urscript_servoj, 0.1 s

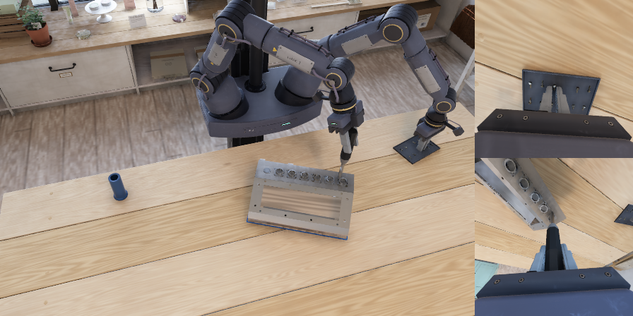R joints -39 43 -1 71 -20 57 12, 533 107 267, 32 21 -92, -55 84 0, 28. L joints 16 41 -37 88 13 43 146, 405 515 15, 0 0 -100, 31 -95 0, 7. Torso joints 457. Base. Camera 1204 -411 1092, -64 17 -75, 27 96 -1
servoj([-0.6881, 0.7431, -0.0119, 1.2450, -0.3551, 0.9989, 0.2139]) # right
rq_move(190) # right
servoj([0.2838, 0.7147, -0.6485, 1.5423, 0.2279, 0.7556, 2.5512]) # left
rq_move(238) # left
set_torso([0.457])
set_base([0.000, 0.000, 0.0000])

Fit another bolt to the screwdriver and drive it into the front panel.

servoj([-0.6850, 0.7483, -0.0121, 1.2499, -0.3541, 0.9914, 0.2141]) # right
rq_move(255) # right
servoj([0.2851, 0.7155, -0.6480, 1.5424, 0.2282, 0.7556, 2.5503]) # left
rq_move(254) # left
